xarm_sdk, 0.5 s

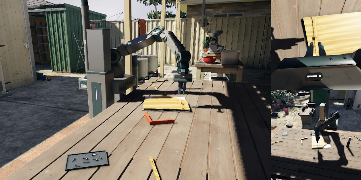R -98 -570 99, 0 0 -100, -31 95 0, 17. Base. Camera -1369 -845 451, 88 41 -25, 42 -91 -1
arm.set_servo_cartesian([-98.0, -570.3, 98.8, 180.0, -0.2, -161.7])
arm.set_gripper_position(130)
base.move(0.0, 0.0, 0.0)

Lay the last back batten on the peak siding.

arm.set_servo_cartesian([-68.9, -547.3, 97.6, 180.0, -0.2, -160.5])
arm.set_gripper_position(231)
